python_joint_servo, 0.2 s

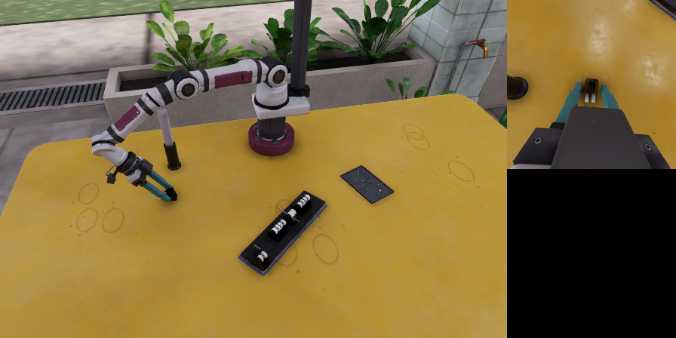R joints 70 76 44 -21 114 168, 217 -381 27, 10 59 -81, 99 -16 0, 38. Camera 1053 -237 860, -73 11 -68, 18 98 -2
arm.servo_j([1.217, 1.325, 0.762, -0.363, 1.982, 2.929])
arm.gripper.move(0.038)

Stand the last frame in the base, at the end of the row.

arm.servo_j([1.217, 1.335, 0.755, -0.358, 1.972, 2.932])
